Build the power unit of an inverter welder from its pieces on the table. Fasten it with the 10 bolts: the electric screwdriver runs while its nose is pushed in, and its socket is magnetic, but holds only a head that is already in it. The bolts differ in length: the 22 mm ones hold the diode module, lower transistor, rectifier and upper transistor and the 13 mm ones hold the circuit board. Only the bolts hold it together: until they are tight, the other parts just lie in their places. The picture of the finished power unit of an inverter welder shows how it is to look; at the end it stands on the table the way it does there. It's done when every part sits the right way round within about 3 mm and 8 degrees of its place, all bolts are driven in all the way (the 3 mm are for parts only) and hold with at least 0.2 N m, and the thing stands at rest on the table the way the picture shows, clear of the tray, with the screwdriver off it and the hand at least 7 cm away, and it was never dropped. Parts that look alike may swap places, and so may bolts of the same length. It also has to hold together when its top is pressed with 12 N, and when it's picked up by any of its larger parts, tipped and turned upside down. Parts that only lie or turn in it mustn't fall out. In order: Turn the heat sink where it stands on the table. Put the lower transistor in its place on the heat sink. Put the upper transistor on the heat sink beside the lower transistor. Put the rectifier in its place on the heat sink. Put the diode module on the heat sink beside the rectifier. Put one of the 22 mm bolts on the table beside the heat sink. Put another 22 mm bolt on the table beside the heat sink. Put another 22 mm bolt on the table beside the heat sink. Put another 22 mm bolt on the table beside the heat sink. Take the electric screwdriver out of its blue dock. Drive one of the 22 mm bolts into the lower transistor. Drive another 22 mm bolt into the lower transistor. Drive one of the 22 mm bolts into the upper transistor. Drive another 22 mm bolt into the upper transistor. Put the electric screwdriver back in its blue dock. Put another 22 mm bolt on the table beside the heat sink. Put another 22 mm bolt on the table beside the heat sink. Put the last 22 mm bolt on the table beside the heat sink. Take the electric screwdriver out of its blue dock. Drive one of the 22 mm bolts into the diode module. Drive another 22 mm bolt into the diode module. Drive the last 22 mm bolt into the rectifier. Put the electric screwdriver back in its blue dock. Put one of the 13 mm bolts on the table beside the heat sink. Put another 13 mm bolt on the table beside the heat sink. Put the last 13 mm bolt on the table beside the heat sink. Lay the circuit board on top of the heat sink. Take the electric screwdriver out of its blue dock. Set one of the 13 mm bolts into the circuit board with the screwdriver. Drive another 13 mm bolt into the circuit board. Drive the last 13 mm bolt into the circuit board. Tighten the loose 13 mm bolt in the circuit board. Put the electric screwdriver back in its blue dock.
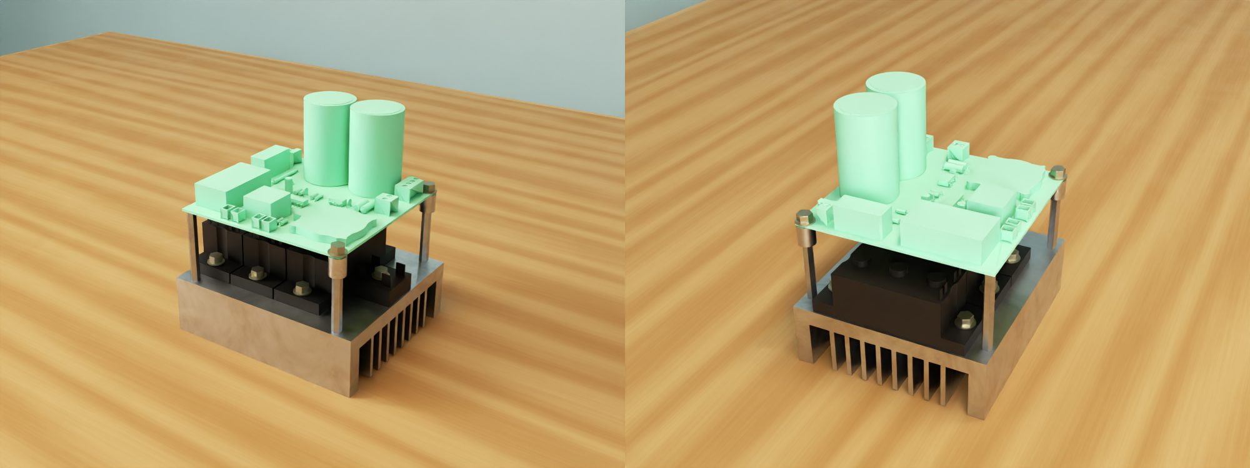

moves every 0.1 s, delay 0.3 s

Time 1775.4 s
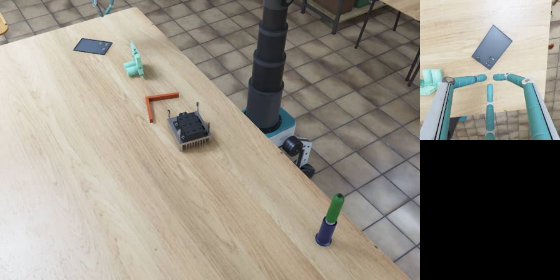C547 R388751668504600500512500599017t500485699i513507700m487508699e457663728

hold
hold
hold
hold
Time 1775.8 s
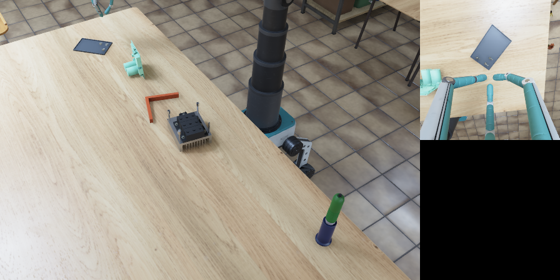C547 R387751670504600499513500599017t500485699i513507700m487508699e457664729

hold
hold
R501503502
R501509502
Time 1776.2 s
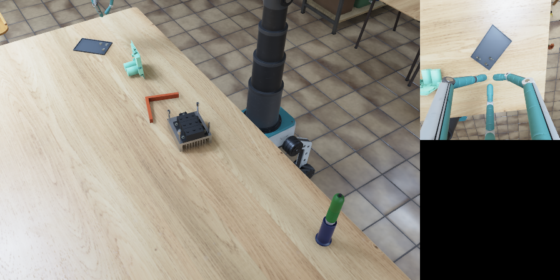C547 R387751669504600499512500599017t500485699i513507700m487508699e457663729

R503518501
R504527500
R505535500
R506541500
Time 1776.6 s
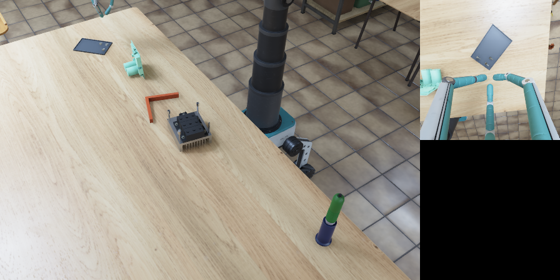C547 R387752669504600499513500599017t500485699i513507700m487508699e457664729

R506542501
R505538500
R504530501
R503521501
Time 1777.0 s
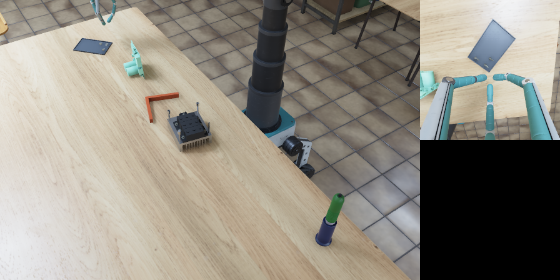C547 R388763669504600499513500599017t500485699i513507700m487508699e458668727

R502511501
hold
hold
hold
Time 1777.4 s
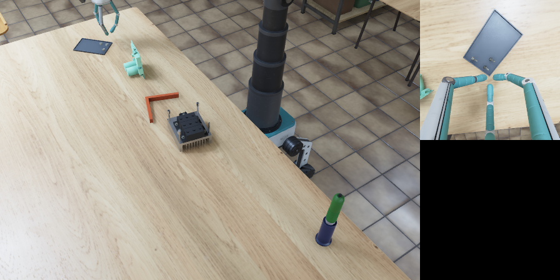C547 R389775669504600499512500599017t500485699i513507700m487508699e459673724

hold
hold
hold
hold
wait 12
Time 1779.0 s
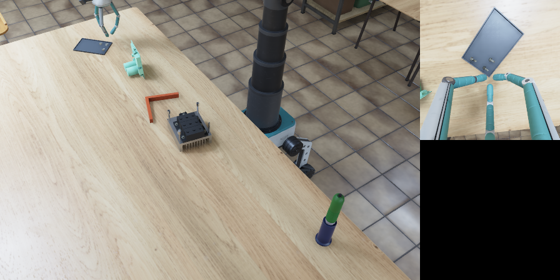C547 R389776670504600499512500599017t500485699i513507700m487508699e459674724

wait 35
R501499500
R498501498
R494504496
R487508494501501500500
R482511492
R480513491
R482514493500501501500
R488513495500501501500
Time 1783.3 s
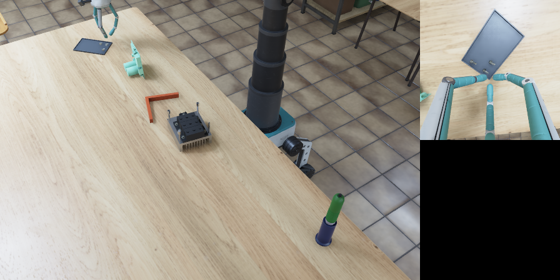C547 R387778669504600499513500599017t500485699i513507700m487508699e458675721

R494513498e496505482
R499512499
R500510500
R501506499
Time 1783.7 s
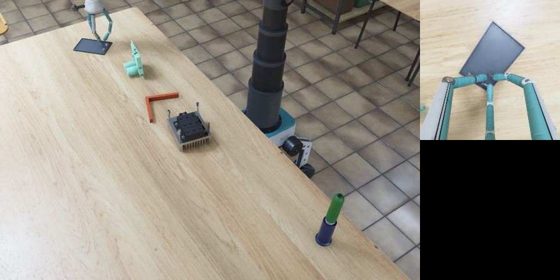C547 R380783666504600500514500599017t500485699i513507700m487508699e456678712

R502503499
hold
R503501499i501500500
hold
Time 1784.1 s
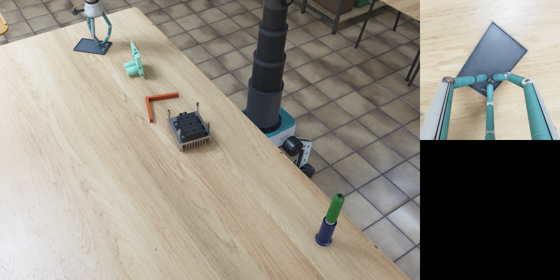C547 R379787666504600500514500599016t500485699i512507699m487508699e455679709

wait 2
R502501500t500499501
Ri501500501
Rm500499501
Rt500501501i499499501m502498501
R502501500t500504499i496497499m504497499
R502501500t500506498i493496497m506496497
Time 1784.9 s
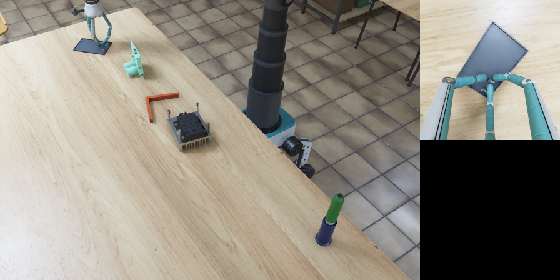C547 R379787666503600500514500599016t500486699i512508699m487508699e455680708

Rt500506498i493496498m506497498
hold
Ri497498499
Rm502498499
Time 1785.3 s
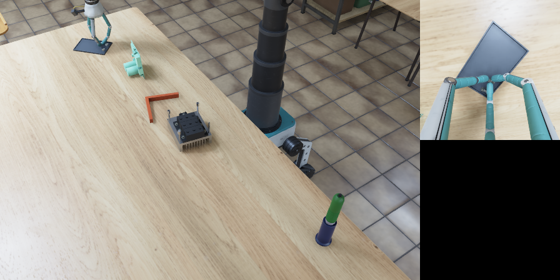C547 R379787666504600500514500599007t500490698i508505698m491505698e455680708

hold
hold
hold
hold
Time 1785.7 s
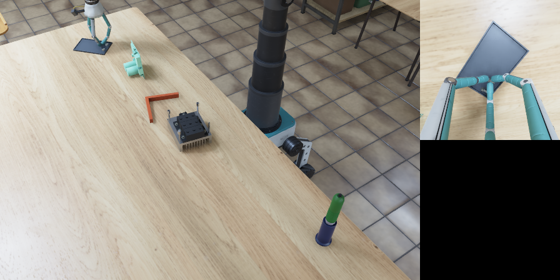C547 R379787666504600500514500599006t500490698i508505698m492505698e455680708

hold
Ri498497499
hold
hold
Rm502497499
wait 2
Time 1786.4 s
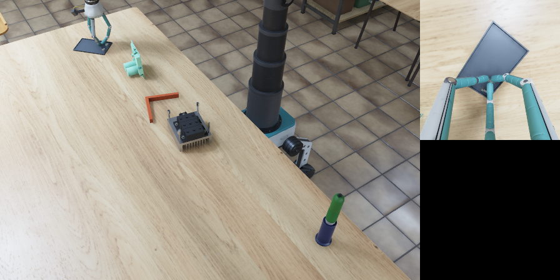C547 R379787666504600500514500599006t500490698i508505698m492505698e455680708

hold
hold
hold
hold
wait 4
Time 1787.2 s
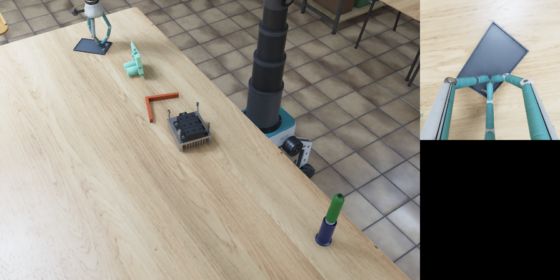C547 R379787666504600500514500599006t500490698i508505698m492504698e455680708

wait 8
R502498500
R502494500
R502488500
R504480499
R507472496500498501500
R512466490500495501500
R517461484500492501500
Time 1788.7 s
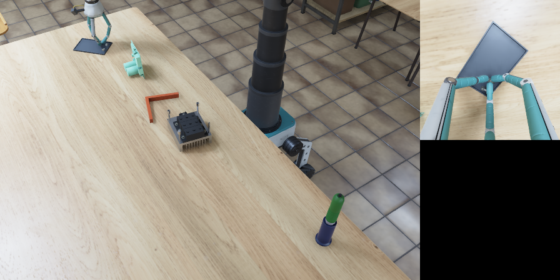C547 R379785666504600500514500599007t500490699i508505698m492504698e455679709

R525460477500489501500
R532460470500486501500
R538461466500483501500e500487514
R542463462499482501500
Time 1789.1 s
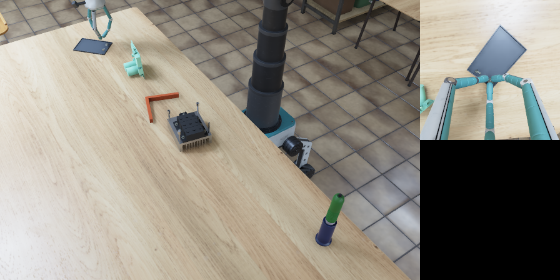C547 R383775662502600500508500600007t500490699i508505698m492504698e456676715

R544465461500481501500i498498499
R545469459500480501500m502497499
R546473458500479502500
R547478456500479502500t500504499e497499493
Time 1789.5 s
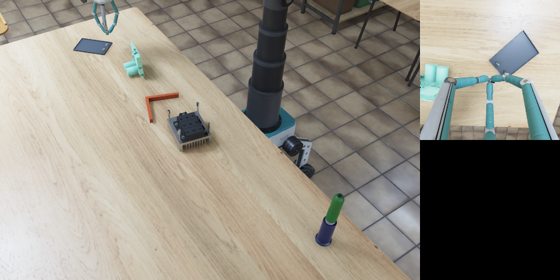C547 R395762651500600500489500599006t500490699i508505698m492504698e456671721

R548484455500478502500m502498499
R549489455500478502500
R550494454500477502500i499497499
R550497454501478502500
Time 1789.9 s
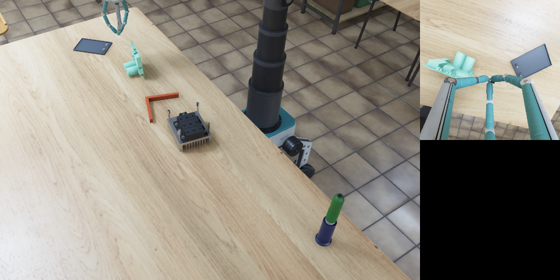C547 R410754637497600500466499594006t500490699i508505698m492504698e456671720

R550498453501477502500e496512472
R550499453501477503500
R550498453500477503500
R551499454501478503500e497512464
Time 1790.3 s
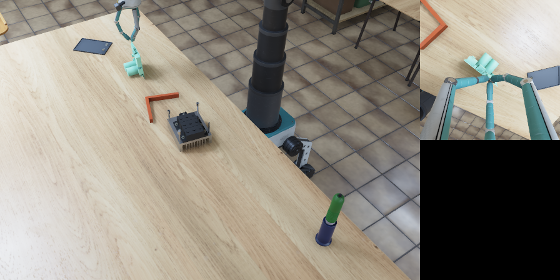C547 R426752621495600500443497582006t500490699i508504698m492504698e454674713

R551500454501478503500
R551501453501477503500
R550502453501477503500
R550503453502477504500e503510452
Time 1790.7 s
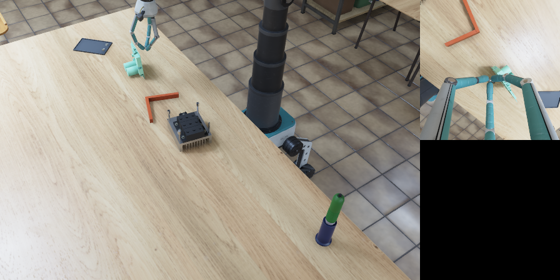C547 R442752605492600499423494564006t500490699i508504698m492504698e453678702

R550504454502478504500i498498500
R550505454502478504500
R550505454502478504500e509506448
R550504453502477504500i498498499
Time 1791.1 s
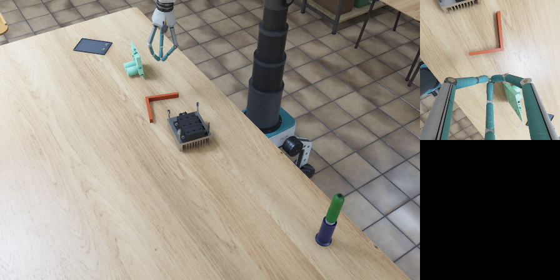C547 R458753590488599498409490541006t500490699i508504698m492504698e453683686

R550504453502477504500
R550505453502477503500e517502445
R550505454502478504500
R550505453502478504500
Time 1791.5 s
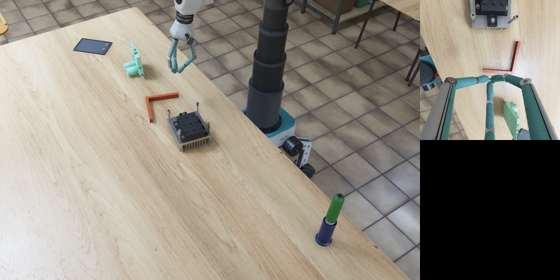C547 R474755574484599497402485516006t500490699i508505699m492504698e456685667

R550507455503479504500e525497445
R547510457503480504500
R540516463502482503500
R533524470502485502500
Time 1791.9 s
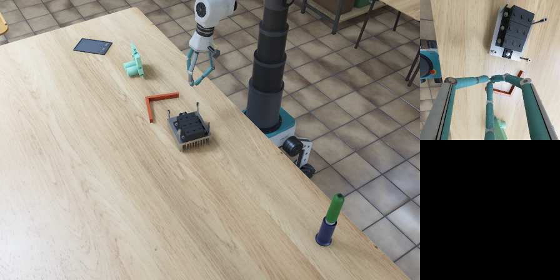C547 R490757558481598496402481490006t500490699i508505699m492504698e462686648

R524531479501489502500m501497500
R515534487e518508488
R508531494
R504524498499498500500i498497499m502498499
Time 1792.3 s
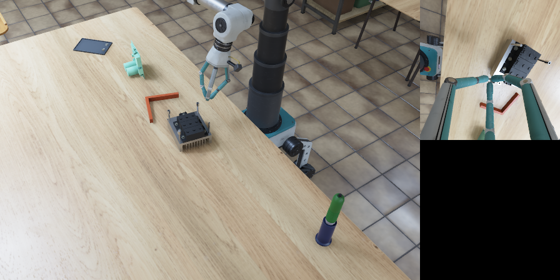C547 R502764546478598496407478470006t500490699i508505699m492504698e471686633

R502515500
R501508500
R501503500500500500500
hold
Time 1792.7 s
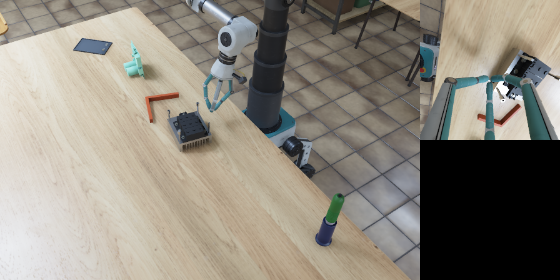C547 R505774544478597495409477466006t500490699i508505699m492504699e477688630

hold
R501499500
hold
hold
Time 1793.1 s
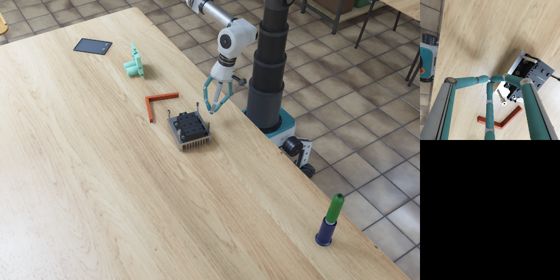C547 R505775544478597494409477466006t500490699i508504699m492504699e477689630

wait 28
Ri499497499
hold
hold
hold
hold
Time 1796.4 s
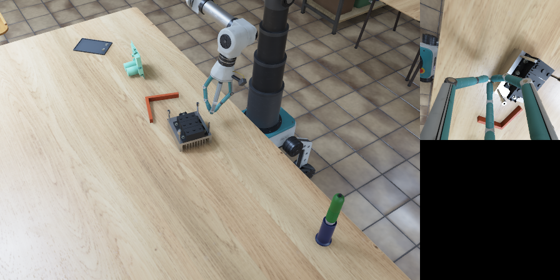C547 R505775544478597494409477466006t500490699i508504699m492504699e477689630

Ri498498499
hold
hold
hold
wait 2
